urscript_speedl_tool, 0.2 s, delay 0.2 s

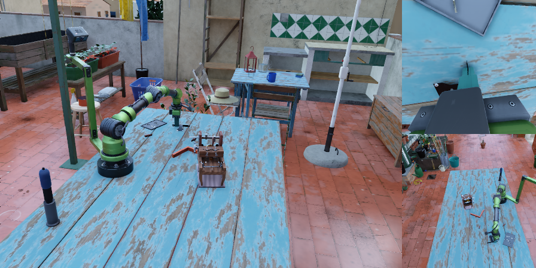R -127 796 1960, 0 99 17, 0 -17 99, 1. Camera 811, 2 40 92, 100 -4 0

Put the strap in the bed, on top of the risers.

speedl(in_tool([-0.049, -0.091, -0.111, 0.13, -0.01, 0.22]), a=5)
rq_move(255)
